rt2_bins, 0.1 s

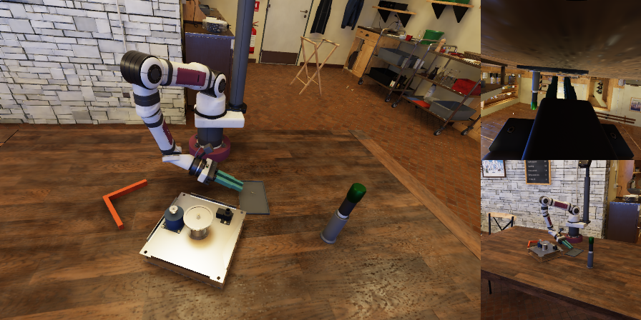R 240 82 788, 27 89 -38, -96 28 -1, 12. Camera 755 -66 1329, -75 20 -62, 17 98 11

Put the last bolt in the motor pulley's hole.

0 129 131 128 128 128 128 217
